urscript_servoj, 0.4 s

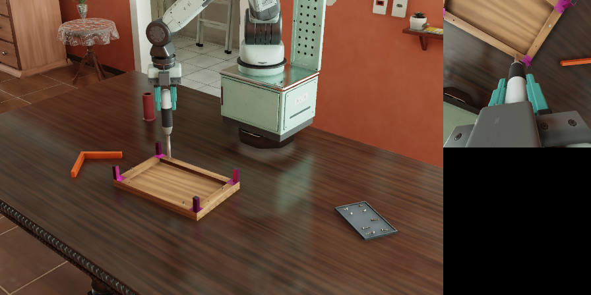R joints -39 45 -65 128 -121 -48 68, 362 -107 204, 0 0 -100, 71 -71 0, 33. Camera 1365 983 815, -67 -58 -46, -65 76 0
servoj([-0.6769, 0.7795, -1.1381, 2.2310, -2.1034, -0.8419, 1.1919])
rq_move(167)

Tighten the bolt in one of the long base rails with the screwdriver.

servoj([-0.6730, 0.7856, -1.1295, 2.2334, -2.0947, -0.8350, 1.1872])
rq_move(255)
